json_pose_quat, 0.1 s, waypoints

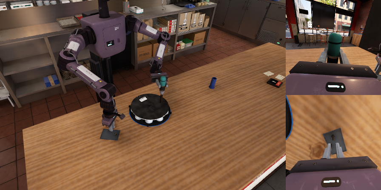R 554 -377 67, -2 1 -100, 43 -90 -2, 16. L 646 -20 256, 82 -57 5, -57 -82 1, 36. Base. Camera 1197 -748 928, -55 54 -64, 70 71 0
{"right": {"position": [0.554, -0.377, 0.067], "rotation": [0.008, -0.976, -0.218, 0.007], "gripper": 0.016}, "left": {"position": [0.646, -0.020, 0.256], "rotation": [0.220, 0.660, -0.201, 0.689], "gripper": 0.036}, "base": [0.000, 0.000, 0.000]}

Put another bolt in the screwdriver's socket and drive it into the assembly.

{"right": {"position": [0.555, -0.377, 0.074], "rotation": [0.013, -0.976, -0.218, 0.006], "gripper": 0.024}, "left": {"position": [0.639, -0.070, 0.266], "rotation": [0.241, 0.655, -0.221, 0.682], "gripper": 0.001}, "base": [0.000, 0.000, 0.001]}
